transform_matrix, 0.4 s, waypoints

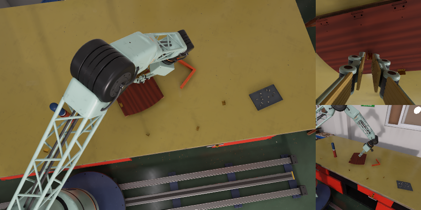R 621 -453 78, 1 57 -82, -100 2 1, 16. Base. Camera 107 -487 1235, 30 -4 -95, -14 -99 -1
matrix: -0.020 -1.000 0.007 0.621 -0.819 0.020 0.574 -0.453 -0.574 0.006 -0.819 0.078; gripper: 0.016
base: 0.000 0.000 0.000

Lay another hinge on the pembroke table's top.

matrix: 0.002 -1.000 -0.007 0.622 -0.819 -0.005 0.573 -0.442 -0.573 0.005 -0.819 0.047
